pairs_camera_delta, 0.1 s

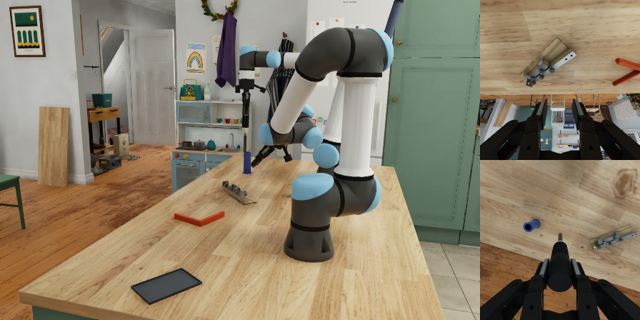R 28 -243 1925, -3 98 21, 7 21 -98, 33. L 69 4 1587, -63 69 36, -32 20 -93, 40. Camera 522, 1 -98 -21

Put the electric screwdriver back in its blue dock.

R: position x=+6 y=-11 z=+51 rotation rx=+0.5 ry=+0.2 rz=+0.0 grip=-10 | L: position x=+0 y=+0 z=+0 rotation rx=+0.0 ry=-0.1 rz=-0.1
